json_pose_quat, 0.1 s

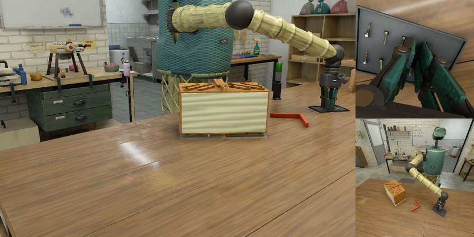R 774 140 25, 1 0 -100, -43 -90 0, 11. Base. Camera 1552 -1230 387, -79 54 -29, 56 83 -1
{"arm": {"position": [0.774, 0.140, 0.025], "rotation": [0.001, 0.975, -0.220, 0.007], "gripper": 0.011}, "base": [0.000, 0.000, 0.000]}

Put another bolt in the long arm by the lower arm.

{"arm": {"position": [0.773, 0.140, 0.020], "rotation": [0.000, 0.975, -0.220, 0.008]}}
